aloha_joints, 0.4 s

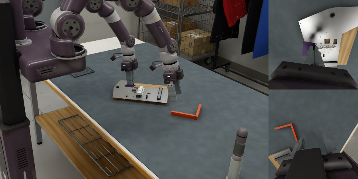R joints 13 28 72 47 -24 25 66, 483 -330 187, 13 -21 -97, -85 -53 0, 64. L joints -14 62 46 38 16 31 -65, 509 44 94, 1 -15 -99, 91 41 -6, 5. Torso joints 869. Base. Camera -418 -1230 845, 53 71 -45, 81 -59 2
[-0.242, 1.089, 0.805, 0.664, 0.283, 0.549, -1.142, 0.05, 0.236, 0.490, 1.251, 0.819, -0.414, 0.438, 1.151, 0.69, 0.869, 0.000, 0.000, 0.000]

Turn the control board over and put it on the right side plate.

[-0.254, 1.109, 0.797, 0.645, 0.237, 0.554, -1.266, 0.06, 0.235, 0.489, 1.251, 0.819, -0.414, 0.438, 1.151, 0.69, 0.869, 0.000, 0.000, 0.000]
